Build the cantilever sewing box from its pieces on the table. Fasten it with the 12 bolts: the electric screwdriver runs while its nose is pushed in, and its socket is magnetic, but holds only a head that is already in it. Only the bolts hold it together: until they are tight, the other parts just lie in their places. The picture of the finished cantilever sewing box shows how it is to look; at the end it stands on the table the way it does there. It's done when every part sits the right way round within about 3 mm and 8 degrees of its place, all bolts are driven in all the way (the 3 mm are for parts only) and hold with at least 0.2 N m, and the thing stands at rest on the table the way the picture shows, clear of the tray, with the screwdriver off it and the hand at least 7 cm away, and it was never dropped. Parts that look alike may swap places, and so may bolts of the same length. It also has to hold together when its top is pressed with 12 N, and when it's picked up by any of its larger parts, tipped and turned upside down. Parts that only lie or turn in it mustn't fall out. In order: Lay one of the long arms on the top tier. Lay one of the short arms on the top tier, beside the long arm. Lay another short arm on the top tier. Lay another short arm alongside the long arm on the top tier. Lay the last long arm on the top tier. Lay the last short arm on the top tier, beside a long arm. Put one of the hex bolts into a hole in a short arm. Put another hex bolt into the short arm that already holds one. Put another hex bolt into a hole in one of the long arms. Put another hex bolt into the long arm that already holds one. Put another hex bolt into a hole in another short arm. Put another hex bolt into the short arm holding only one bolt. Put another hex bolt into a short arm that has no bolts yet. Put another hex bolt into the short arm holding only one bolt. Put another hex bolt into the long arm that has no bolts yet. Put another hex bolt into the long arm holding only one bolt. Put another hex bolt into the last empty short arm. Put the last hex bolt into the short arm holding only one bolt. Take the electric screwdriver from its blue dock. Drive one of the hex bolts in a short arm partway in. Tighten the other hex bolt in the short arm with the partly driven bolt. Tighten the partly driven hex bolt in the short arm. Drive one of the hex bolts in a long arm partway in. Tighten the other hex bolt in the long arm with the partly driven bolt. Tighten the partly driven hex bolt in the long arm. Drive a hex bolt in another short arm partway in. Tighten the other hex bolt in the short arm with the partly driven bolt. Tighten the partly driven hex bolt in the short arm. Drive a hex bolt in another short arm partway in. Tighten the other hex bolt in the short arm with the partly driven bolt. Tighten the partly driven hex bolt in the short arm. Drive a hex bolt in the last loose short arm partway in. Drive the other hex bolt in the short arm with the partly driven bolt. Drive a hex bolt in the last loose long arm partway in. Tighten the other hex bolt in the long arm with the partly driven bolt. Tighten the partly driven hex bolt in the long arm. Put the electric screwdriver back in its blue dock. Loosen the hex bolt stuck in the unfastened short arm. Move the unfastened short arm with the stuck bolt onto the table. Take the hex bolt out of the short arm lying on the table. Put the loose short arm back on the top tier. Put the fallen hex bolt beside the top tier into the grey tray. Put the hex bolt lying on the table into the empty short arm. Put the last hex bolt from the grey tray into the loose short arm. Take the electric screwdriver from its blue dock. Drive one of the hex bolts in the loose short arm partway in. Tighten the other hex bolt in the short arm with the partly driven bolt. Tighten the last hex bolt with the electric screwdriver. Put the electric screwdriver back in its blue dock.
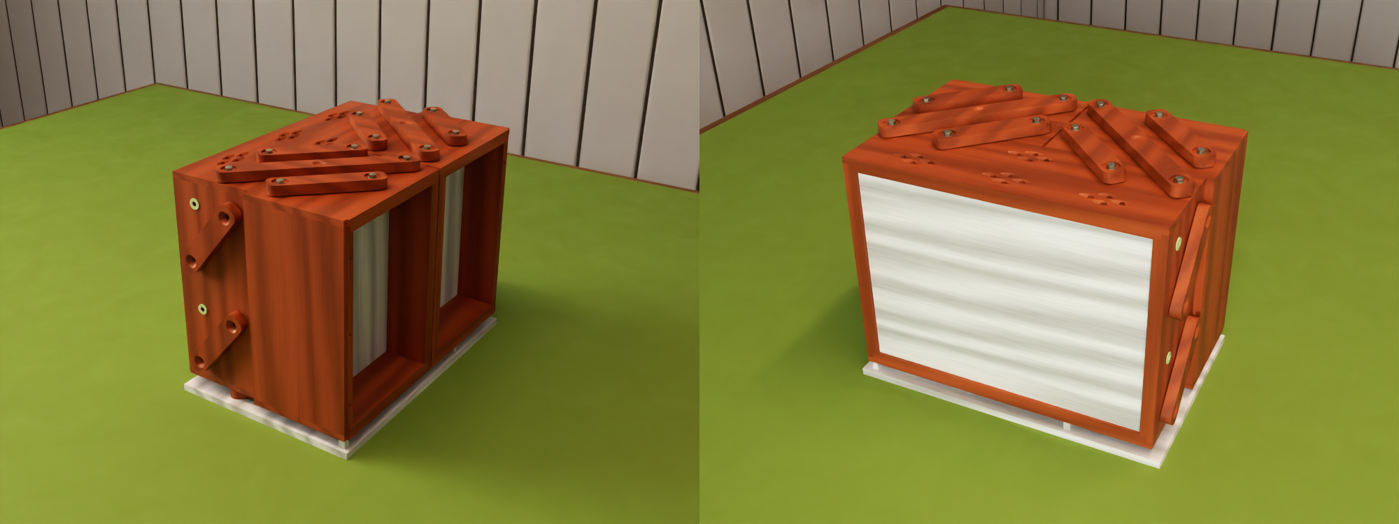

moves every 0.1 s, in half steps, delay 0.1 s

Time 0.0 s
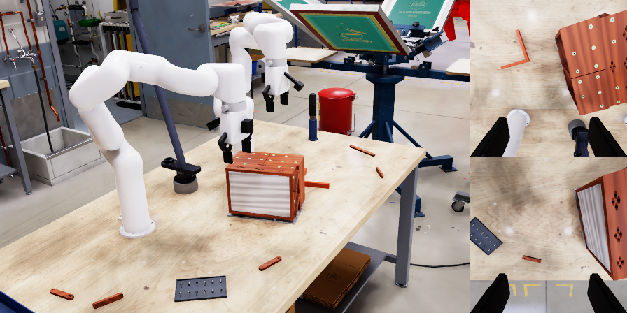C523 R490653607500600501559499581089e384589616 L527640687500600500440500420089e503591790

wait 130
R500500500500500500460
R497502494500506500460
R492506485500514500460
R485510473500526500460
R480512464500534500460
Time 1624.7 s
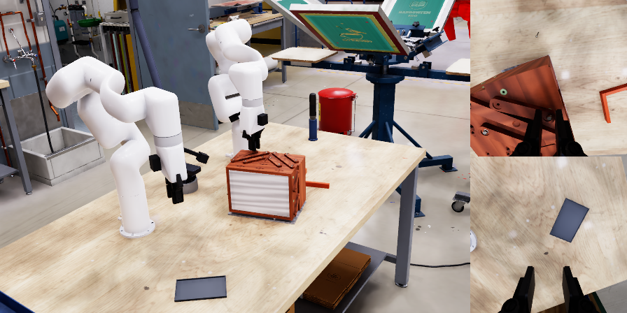C523 R446658557500600499544499410034e369591631 L505671676498600500562501579016e478589777

L500500500500460500500
L500498500500460500500
L500500500500460500500
L500500500500460500500
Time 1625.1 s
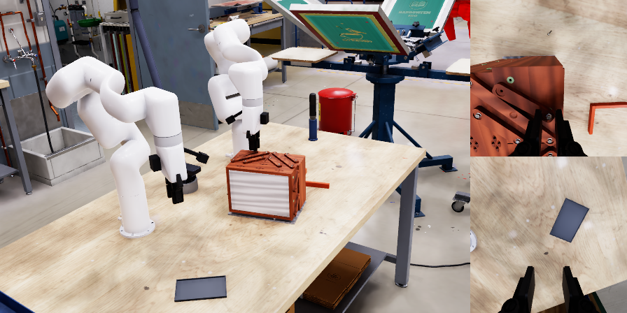C523 R446658557500600499544499410034e369591631 L505671676498600500537501593016e476589777

L500500500500460500500
L500500500500460500500
L498500500500462500500
L500500500500460498500
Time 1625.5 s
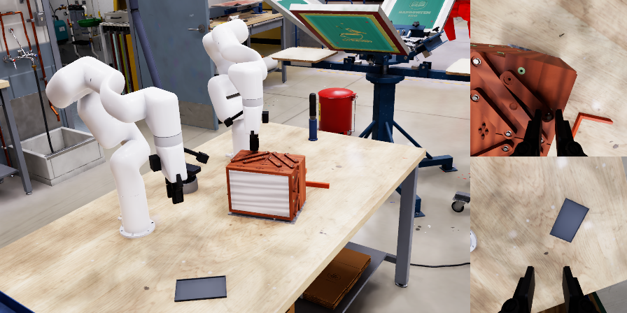C523 R446658557500600499544499410034e369591631 L505671676498600499509501600016e474590776

L500500500500460498500
L500500500500460500500
L500500500500460500500
L500500500500460500500
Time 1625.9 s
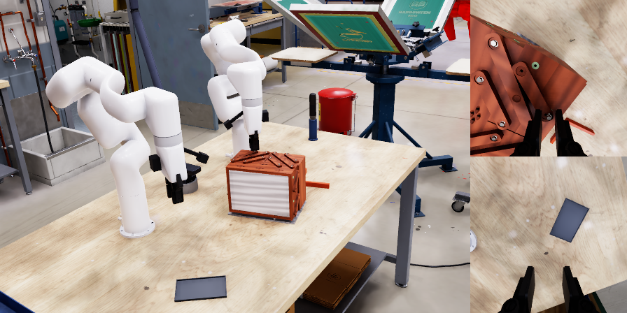C523 R446658557500600499544499410034e369591631 L504671676499600499481501598016e472590776

L498500500500462500500
L502500500498460500500
L498500498500460500500
L502498500500460500500
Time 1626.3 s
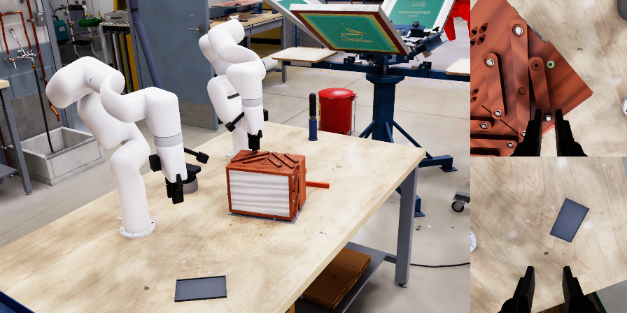C523 R446658557500600499544499410034e369591631 L504671676500600499454501589016e470591776

L498500500500460500500
L500500500500460500500
L500502500500460500500
L502498500500462500500
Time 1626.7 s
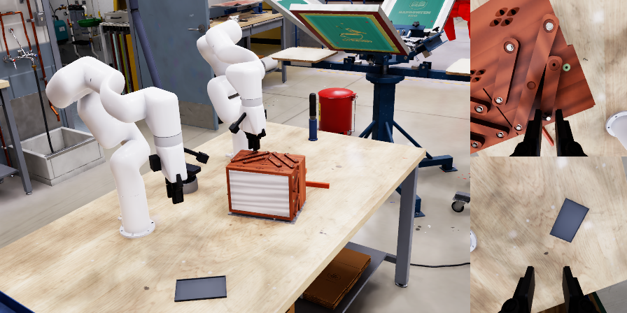C523 R446658557500600499544499410034e369591631 L504671676500600499430501572016e468591775

L500498500500470500500
L500500500500478500500
L498500500500488500500
L500500500
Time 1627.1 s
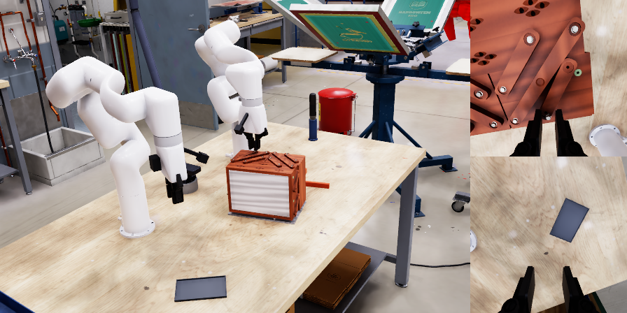C523 R446658557500600499544499410034e369591631 L504671676500600499416501555016e466592775

hold
hold
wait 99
L500502500
L500506500
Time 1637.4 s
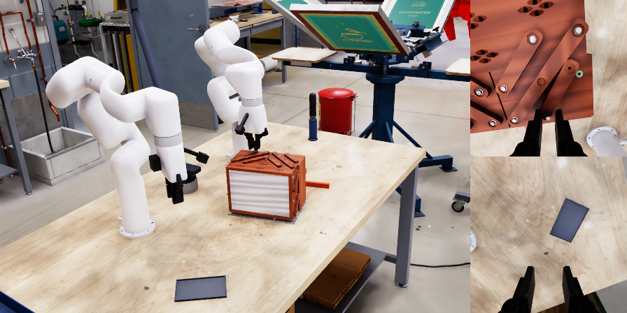C523 R446658557500600499544499410034e369591631 L504671676500600499415501553016e466592775

L500508500
L502508500
L502506502
L500506502
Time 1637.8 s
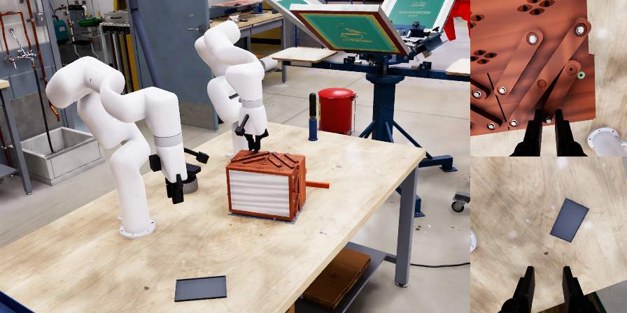C523 R446658557500600499544499410034e369591631 L504673676500600499415501553016e466592774

L500504500
L500502500
hold
hold
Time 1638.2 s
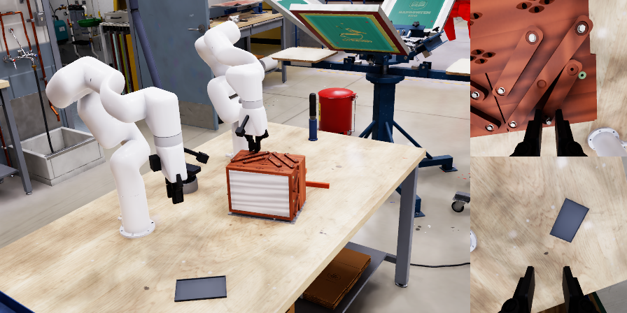C523 R446658557500600499544499410034e369591631 L504673676500600499415501553016e466592774

hold
hold
hold
hold
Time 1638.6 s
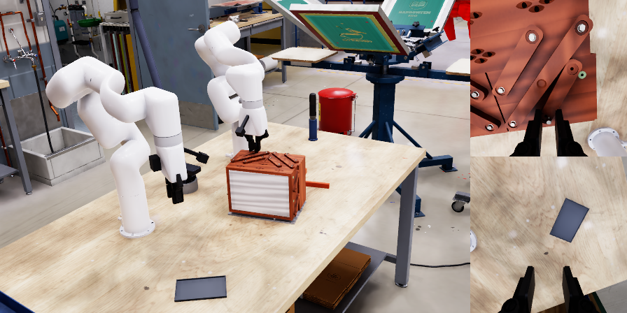C523 R446658557500600499544499410034e369591631 L504673676500600499415501553016e466592774

hold
hold
hold
L500502500500500500484
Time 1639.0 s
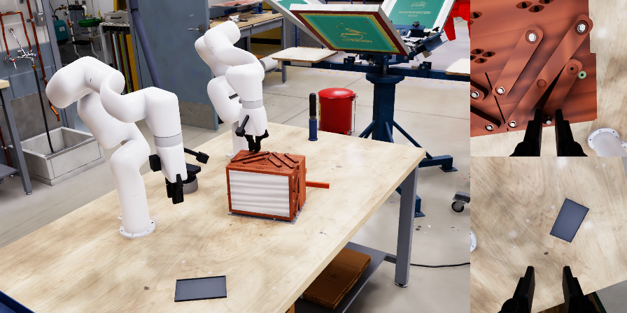C523 R446658557500600499544499410034e369591631 L504673676500600499415501553016e466592774

hold
hold
hold
hold
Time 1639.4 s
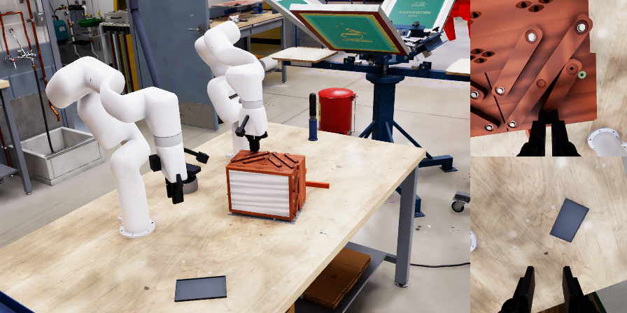C523 R446658557500600499544499410034e369591631 L504673676500600499415501553007e466592774

hold
hold
hold
hold
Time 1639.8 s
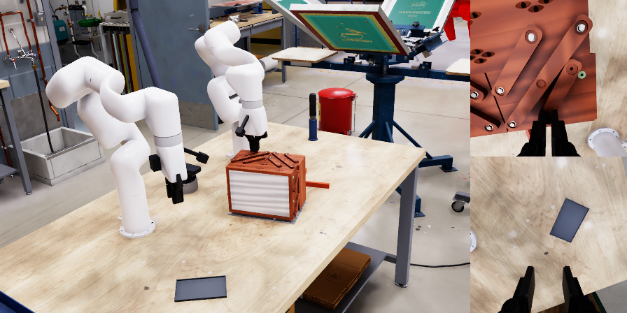C523 R446658557500600499544499410034e369591631 L504673676500600499415501553006e466592774

hold
hold
hold
hold
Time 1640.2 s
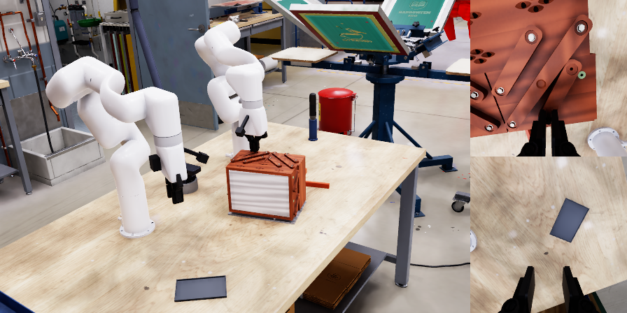C523 R446658557500600499544499410034e369591631 L504673676500600499415501553006e466592774

hold
hold
hold
hold
hold
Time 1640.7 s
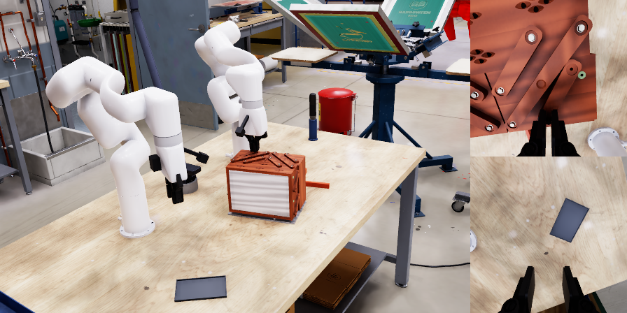C523 R446658557500600499544499410034e369591631 L504673676500600499415501553006e466592774

hold
hold
hold
hold
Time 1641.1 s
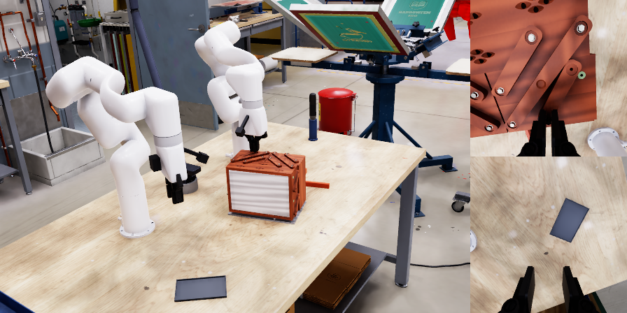C523 R446658557500600499544499410034e369591631 L504673676500600499415501553006e466592774

hold
hold
L500500500
L500498500
hold
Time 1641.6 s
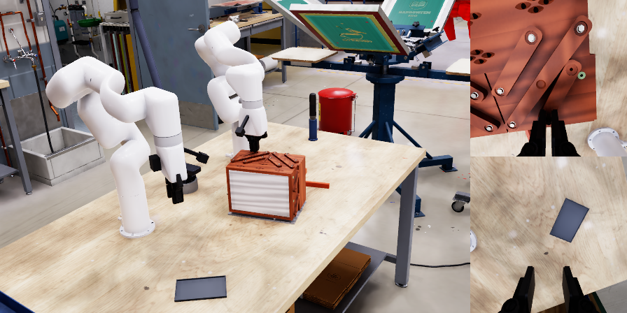C523 R446658557500600499544499410034e369591631 L504673676500600499415501553006e466592774

L500496500
hold
hold
hold
hold
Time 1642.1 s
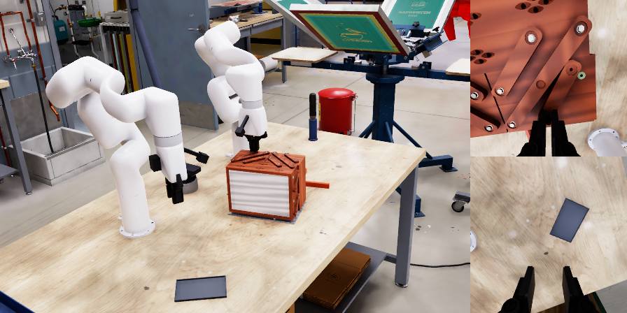C523 R446658557500600499544499410034e369591631 L504673676500600499415501553006e466592774

hold
hold
L502496500
hold
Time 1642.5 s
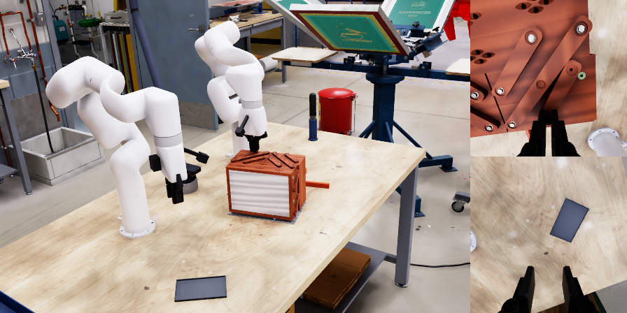C523 R446658557500600499544499410034e369591631 L504673676501600499415501553006e466592774

hold
hold
hold
hold
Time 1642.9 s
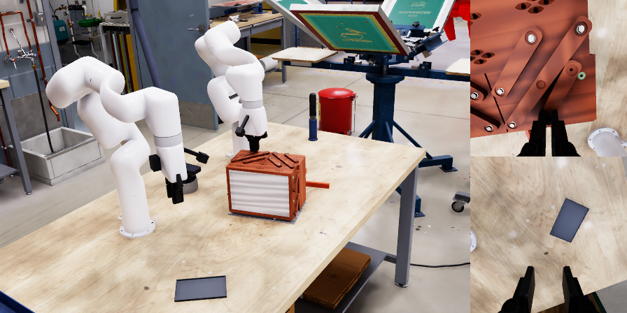C523 R446658557500600499544499410034e369591631 L504673676500600499415500553006e466592774

hold
L500496500
hold
hold
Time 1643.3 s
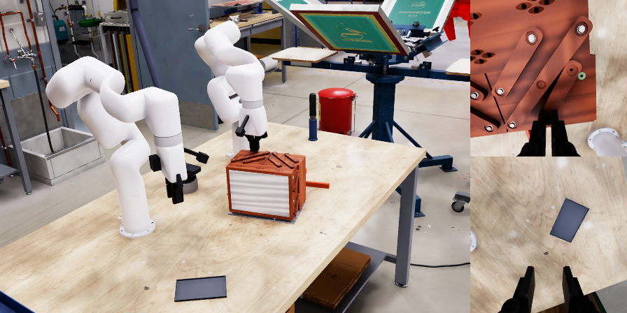C523 R446658557500600499544499410034e369591631 L504673676500600499415501553006e466592774

hold
hold
L500496500500504500500
L500496500500512500500
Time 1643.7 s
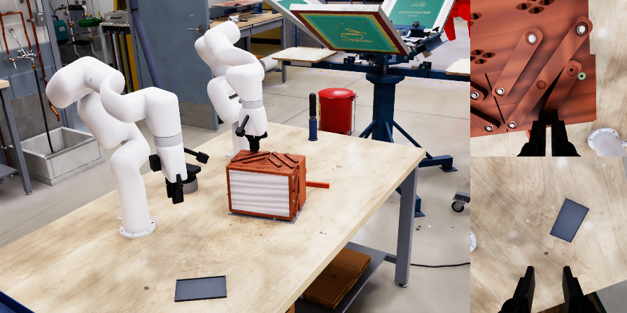C523 R446658557500600499544499410034e369591631 L504673677500600499415501553006e466592774

L500496500500522500500
L500496500500530500500
L500496500500536500500
L500496500500538500500
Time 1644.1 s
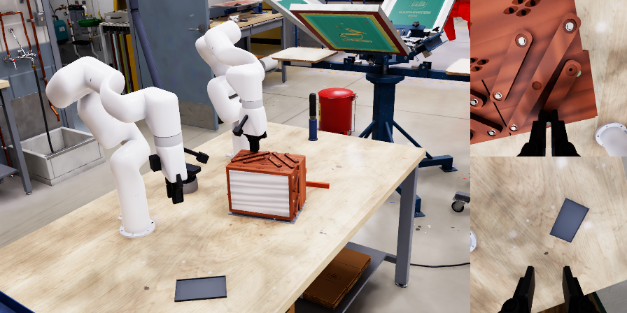C523 R446658557500600499544499410034e369591631 L504673677500600499423501564006e467592775

L500496500500538500500
L500496500500538500500
L500496500500538500500
L500496498500540500500
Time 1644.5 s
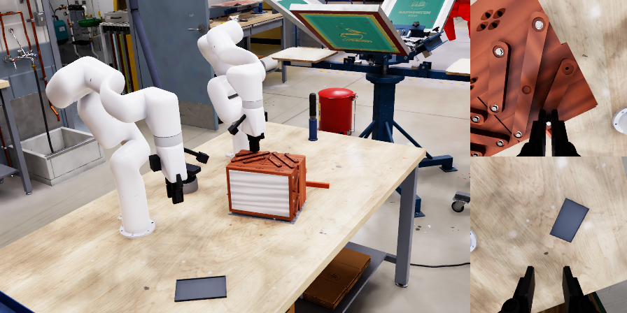C523 R446658557500600499544499410034e369591631 L504673677500600499443501582006e469591775

L500496498500540500500
L500496498500540500500
L502496500498538500500
L502496498498536500500
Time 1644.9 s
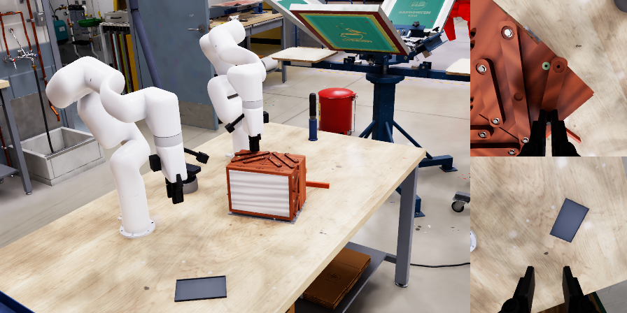C523 R446658557500600499544499410034e369591631 L504673677499600499468501595006e472590776

L502496498498530500500
L502496498500524498500
L502496498500510498500
L502496498500494500500
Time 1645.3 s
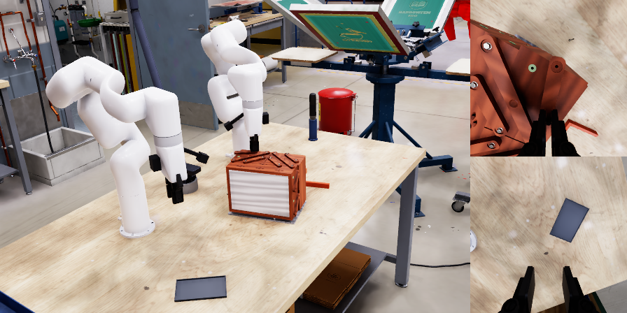C523 R446658557500600499544499410034e369591631 L504673677499600499490501599006e473590776

L502496498498478500500
L502496498498468500500
L502496498498464498500
L502496498500462498500
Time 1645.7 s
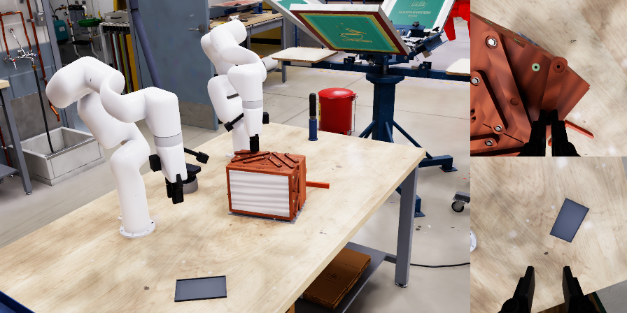C523 R446658557500600499544499410034e369591631 L504673677499600499479501598006e472590776

L500496498500458498500
L500496498500458500500
L500496498498460500500
L500496498498460500500
